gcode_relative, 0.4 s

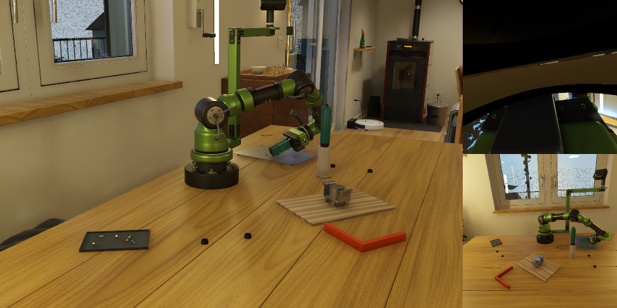R 73 338 790, -62 -68 -40, 74 -67 0, 6. Camera 716 -1305 1244, -43 87 -26, 90 45 1

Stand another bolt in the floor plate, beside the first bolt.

G91 G1 X0.0 Y0.1 Z-3.5 A0.0 B0.0 C0.0 S0.0
